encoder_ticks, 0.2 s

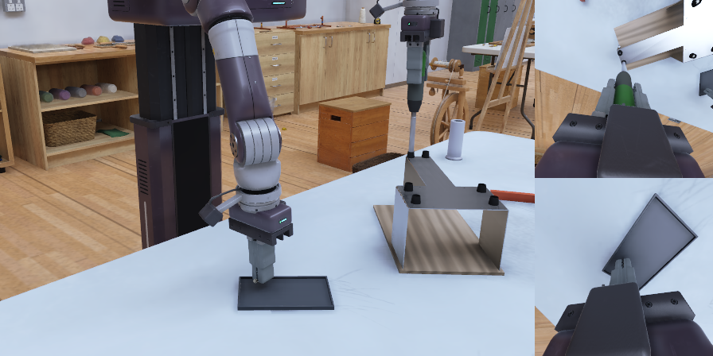R joints 19 97 14 39 8 32 -117, 496 -319 789, 0 7 -100, 100 3 0, 2. L joints -5 48 5 105 -3 21 22, 470 154 1054, 4 1 -100, 24 -97 0, 32. Torso joints 914. Base. Camera 1084 -903 1231, -67 67 -32, 71 71 1
2259,3149,2206,2496,2141,2408,717,2,1987,2589,2100,3244,2017,2283,2297,32,914,0,0,2048

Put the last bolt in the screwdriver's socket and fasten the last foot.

2239,3161,2202,2491,2054,2388,813,5,1987,2593,2102,3242,2021,2280,2293,22,913,0,0,2048
